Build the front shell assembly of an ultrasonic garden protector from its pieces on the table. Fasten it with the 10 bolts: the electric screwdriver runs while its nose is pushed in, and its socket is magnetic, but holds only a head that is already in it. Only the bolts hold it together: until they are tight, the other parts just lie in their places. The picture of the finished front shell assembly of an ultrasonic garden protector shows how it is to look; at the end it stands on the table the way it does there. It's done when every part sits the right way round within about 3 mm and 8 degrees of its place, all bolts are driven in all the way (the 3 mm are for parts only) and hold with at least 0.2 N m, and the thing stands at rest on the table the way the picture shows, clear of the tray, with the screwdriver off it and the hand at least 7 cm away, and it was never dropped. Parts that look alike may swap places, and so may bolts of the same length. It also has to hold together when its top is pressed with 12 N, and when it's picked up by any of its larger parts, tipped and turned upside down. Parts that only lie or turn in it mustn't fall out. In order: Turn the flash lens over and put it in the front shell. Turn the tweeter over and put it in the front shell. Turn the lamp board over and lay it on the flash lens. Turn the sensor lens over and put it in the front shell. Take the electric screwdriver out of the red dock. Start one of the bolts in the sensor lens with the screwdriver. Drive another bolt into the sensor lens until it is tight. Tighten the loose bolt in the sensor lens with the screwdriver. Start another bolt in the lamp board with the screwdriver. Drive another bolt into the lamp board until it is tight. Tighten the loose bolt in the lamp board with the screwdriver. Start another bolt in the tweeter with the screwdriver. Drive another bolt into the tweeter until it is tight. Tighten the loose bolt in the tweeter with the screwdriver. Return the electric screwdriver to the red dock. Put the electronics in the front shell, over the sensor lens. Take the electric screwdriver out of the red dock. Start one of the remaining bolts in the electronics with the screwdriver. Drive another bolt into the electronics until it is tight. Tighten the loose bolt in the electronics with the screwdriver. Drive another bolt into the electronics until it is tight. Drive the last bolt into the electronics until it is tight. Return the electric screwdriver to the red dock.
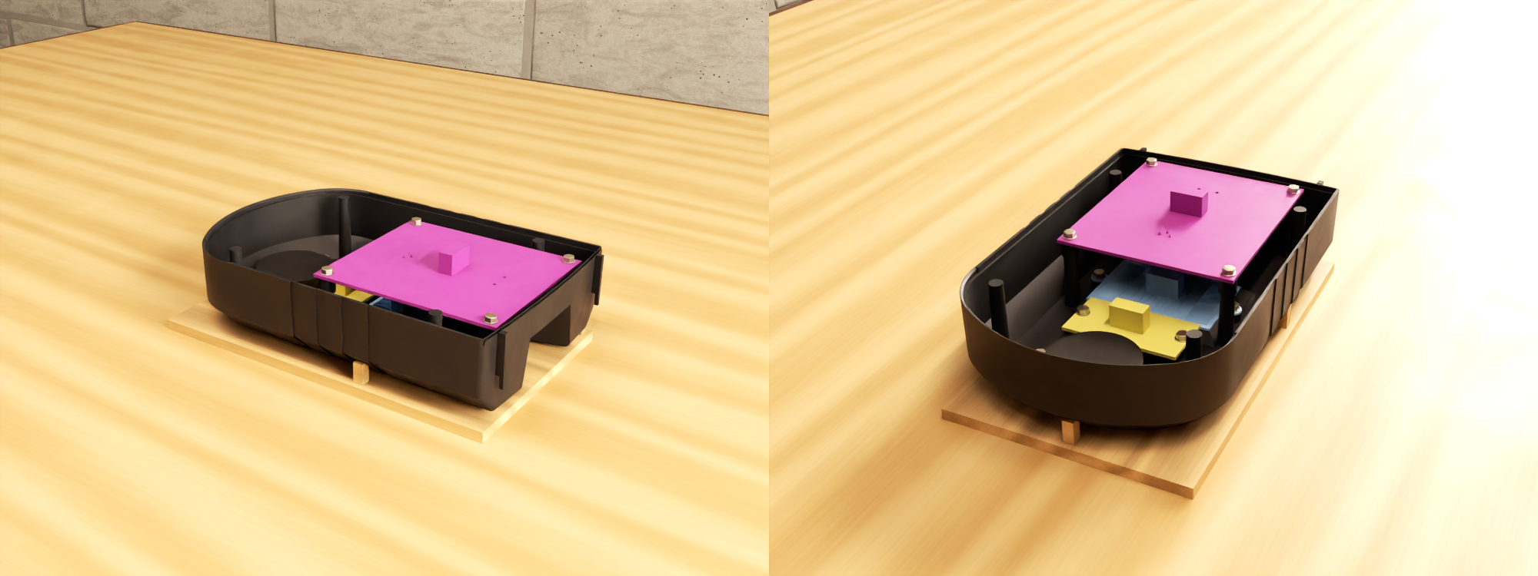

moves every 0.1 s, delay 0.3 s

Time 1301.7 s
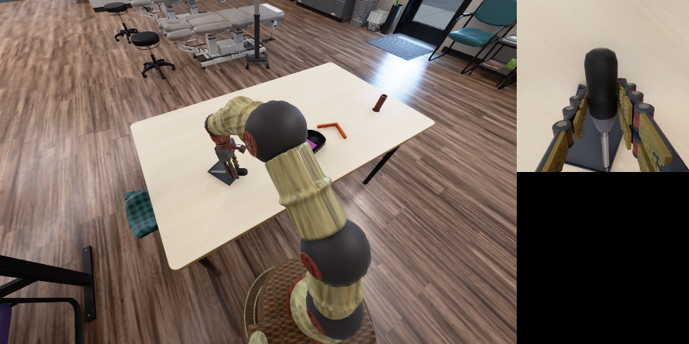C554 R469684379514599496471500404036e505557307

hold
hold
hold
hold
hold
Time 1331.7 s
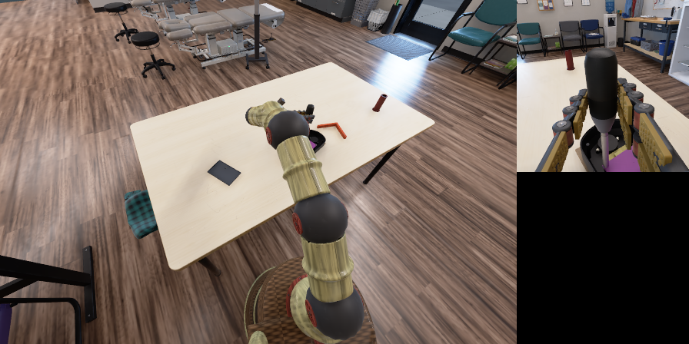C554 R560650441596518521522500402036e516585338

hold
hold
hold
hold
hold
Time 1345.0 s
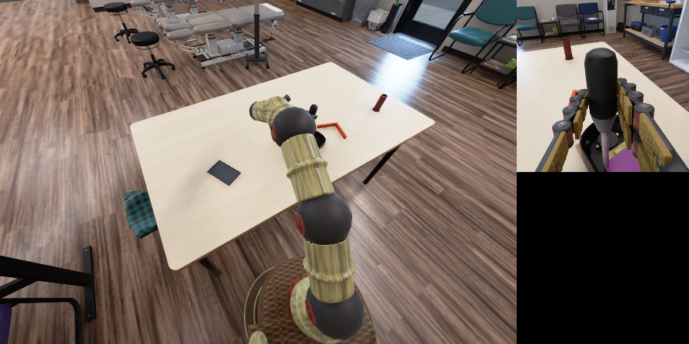C554 R564651441593530521522500402036e520580337

R522507503497499515500
R519506503498499512500
R514505501499500508500
R510504501499500505500
R507499501499500503500
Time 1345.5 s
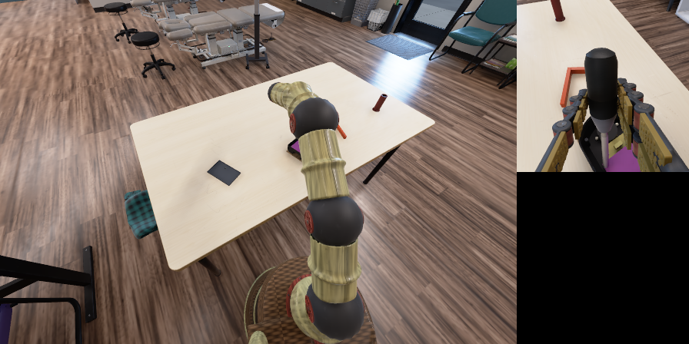C554 R574654444578560517521500402036e531573334

R507492500
R508486500
R507481500
R502484498502501501500
R493491495503503503500
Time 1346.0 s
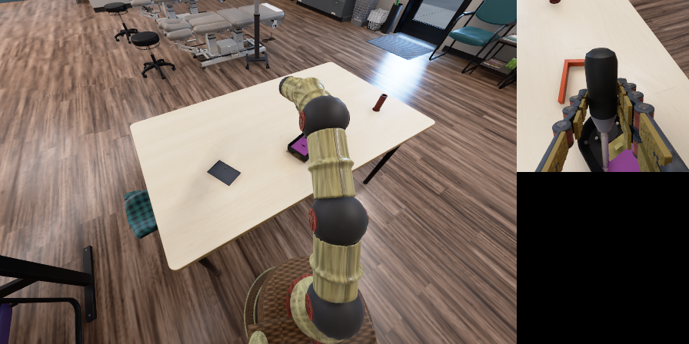C554 R579655445571568515521500402036e535572334

R481495490505507506500
R470495485507512509500
R459494480510516512500
R453493477511520515500
R448493475511522516500
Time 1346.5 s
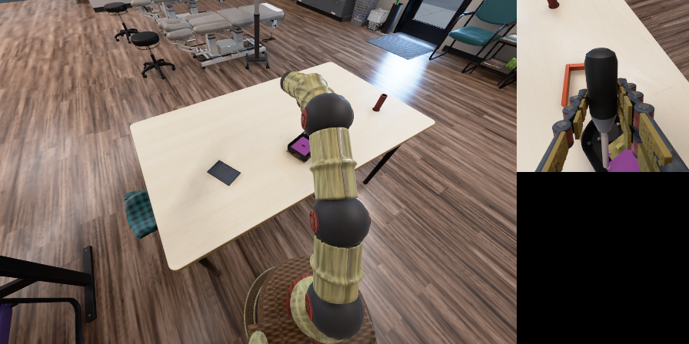C554 R578651443569570515517505402036e535569332

R447493475511524516500
R446494475510525516500
R447495475509526516500
R447496475507526515500
R448497475506526515500
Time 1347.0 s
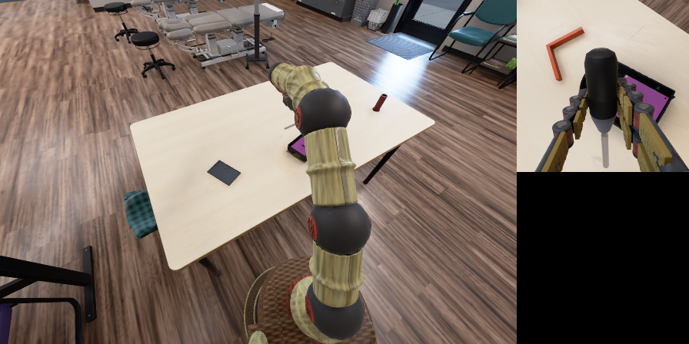C554 R554649433555583509480523405036e530562326

R447498475505527514500
R448498474504528514500
R447499474502528513500
R448500475501528513500
R448502475500529512500
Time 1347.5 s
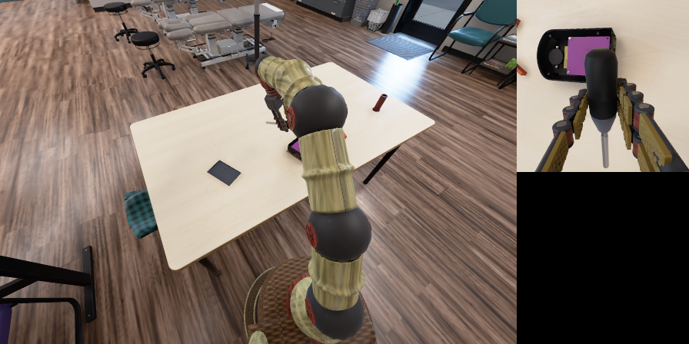C554 R527648421535594501435524428036e525558321

R448503475499529512500
R447505474498529511500
R447506474496529511500
R448507474495529510500
R449507476494528509500
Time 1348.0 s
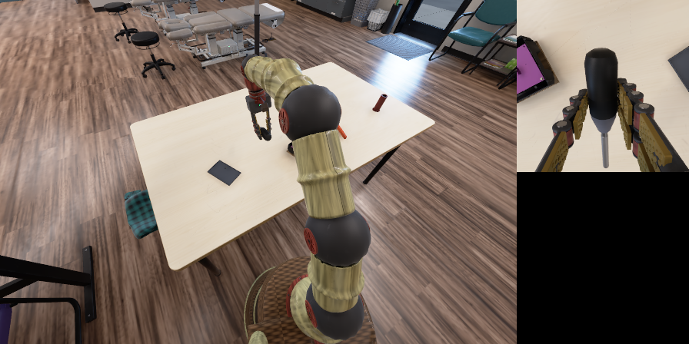C554 R500650409513599492405509469036e521556317

R451508476493528509500
R451508476491527509500
R452509476490526508500
R452510477490526507500
R452511476489525506500
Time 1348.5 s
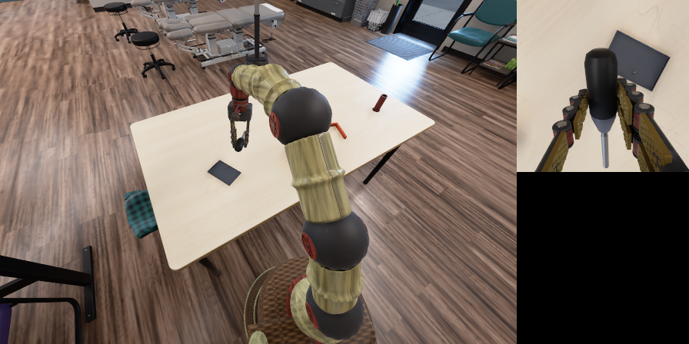C554 R473655397491598483402494518036e516556315

R453510477488525506500
R454511478487523506500
R457512480487522505500
R464513482489519504500
R472511486491515503500
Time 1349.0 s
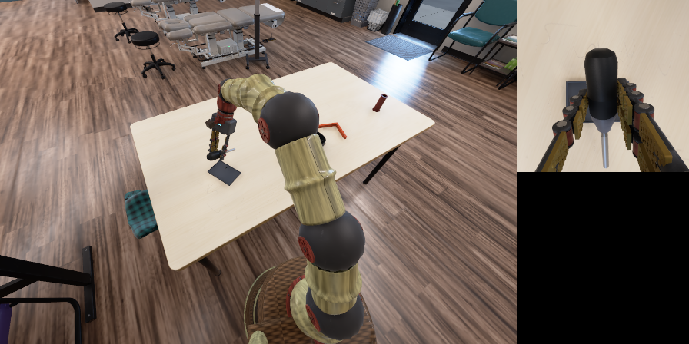C554 R448661386471592474420492560036e511558315

R483508491494509503500
R492505495497505502500
R499502498
hold
hold
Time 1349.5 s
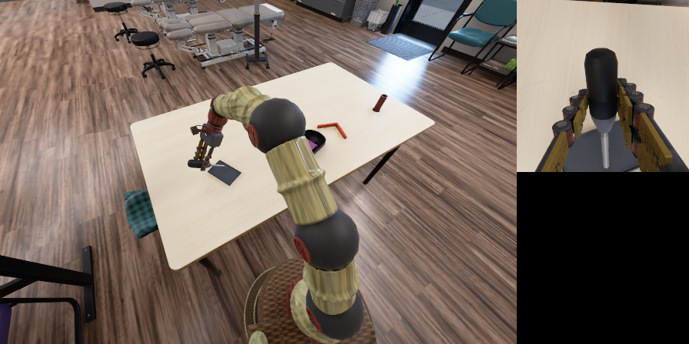C554 R431668378457585469441500581036e507562316

R501498499
hold
hold
hold
hold
